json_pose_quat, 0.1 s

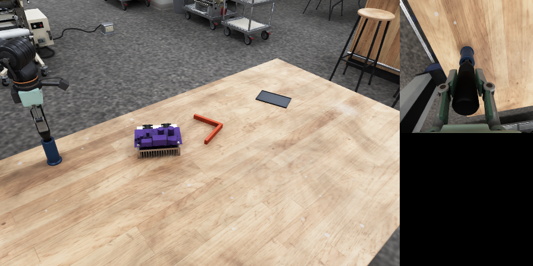R 447 385 159, 0 2 -100, 97 -24 -1, 33. Base. Camera 1329 274 723, -60 52 -61, 63 78 4
{"arm": {"position": [0.447, 0.385, 0.159], "rotation": [0.009, -0.789, -0.615, -0.004], "gripper": 0.033}, "base": [0.000, 0.000, 0.000]}

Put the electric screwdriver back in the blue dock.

{"arm": {"position": [0.447, 0.385, 0.155], "rotation": [0.009, -0.789, -0.615, -0.005], "gripper": 0.015}}
